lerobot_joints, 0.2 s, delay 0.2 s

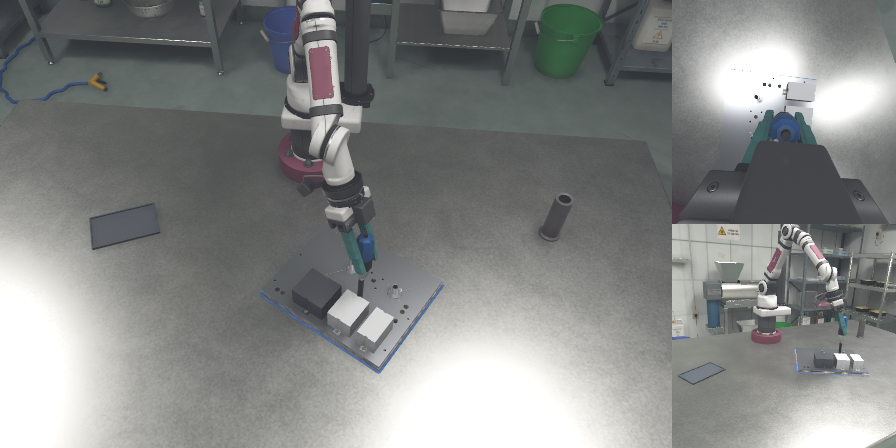R joints -13 24 107 15 40 -77, 423 158 162, 22 29 -93, 87 -49 5, 30. Camera 1034 167 965, -65 -7 -76, -10 99 0
{"j1.pos": -13.2, "j2.pos": 24.3, "j3.pos": 107.3, "j4.pos": 14.6, "j5.pos": 39.6, "j6.pos": -76.6, "grip.pos": 38}

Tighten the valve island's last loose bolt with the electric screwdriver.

{"j1.pos": -13.6, "j2.pos": 22.5, "j3.pos": 106.9, "j4.pos": 12.1, "j5.pos": 42.0, "j6.pos": -74.9, "grip.pos": 1}
